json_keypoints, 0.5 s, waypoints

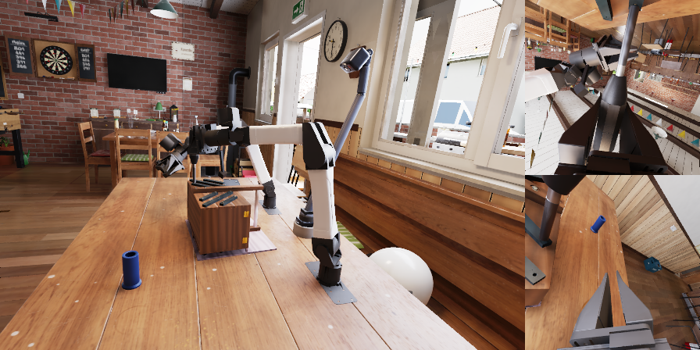R 527 -156 213, 40 84 -38, 65 3 76, 14. L 438 -109 301, 67 -72 -19, 73 68 0, 34. Camera 474 923 483, -28 -93 -24, -96 27 7
{"right": {"points": [479.6, -256.6, 258.3, 516.0, -156.6, 200.2, 538.1, -155.4, 226.1]}, "left": {"points": [357.6, -22.6, 323.3, 457.8, -90.5, 301.0, 418.1, -127.4, 301.1]}}

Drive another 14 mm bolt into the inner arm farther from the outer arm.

{"right": {"points": [479.6, -256.5, 258.3, 516.0, -156.5, 200.3, 538.0, -155.3, 226.2]}, "left": {"points": [357.7, -22.6, 323.5, 453.6, -94.4, 301.1, 422.3, -123.5, 301.1]}}
